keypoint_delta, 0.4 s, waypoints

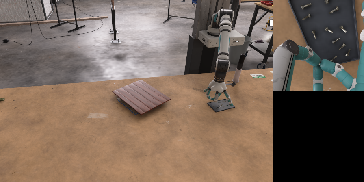R 506 833 1126, 3 100 1, -80 2 -61, 4, tips 0 -9 131, 100 -33 139, 7 8 132, -7 9 132, -101 -33 139. Base. Camera 864, 0 56 83, 100 0 0

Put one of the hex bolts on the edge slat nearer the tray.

R478464508495500498502499504t500500500i500500500m497500499r503499498l496499497
